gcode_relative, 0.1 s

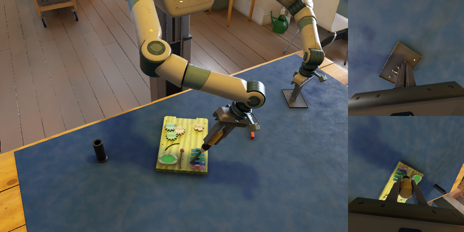R 647 -216 923, -24 -37 -90, -14 -90 41, 34. L 505 397 776, -8 -3 -100, 22 -98 1, 2. Base. Camera 1206 -673 1736, -64 34 -69, 47 88 0

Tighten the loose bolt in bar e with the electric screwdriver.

T1 G91 G1 X0.6 Y0.4 Z3.0 A0.0 B0.0 C0.0 S0.3
T2 G91 G1 X0.0 Y0.0 Z0.0 A0.0 B0.0 C0.0 S0.0
